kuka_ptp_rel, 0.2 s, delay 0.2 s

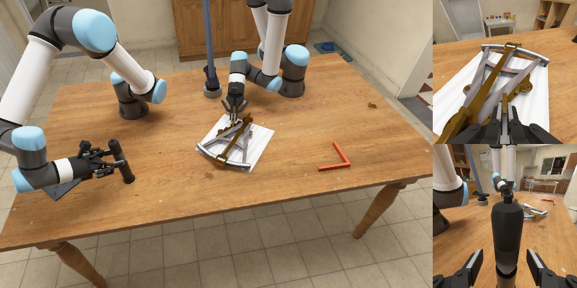R joints -34 31 91 54 66 10, 508 -442 901, -47 81 -35, 86 50 0, 68. L joints 55 27 150 221 117 26, 285 51 825, 72 -24 -65, -32 -95 0, 6. Camera 1204 -166 1625, -69 10 -72, 17 98 -3

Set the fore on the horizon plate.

L: PTP_REL {A1 -0.01, A2 -0.15, A3 -0.04, A4 -0.28, A5 -0.09, A6 0.14}
L: GRIP(19.3)
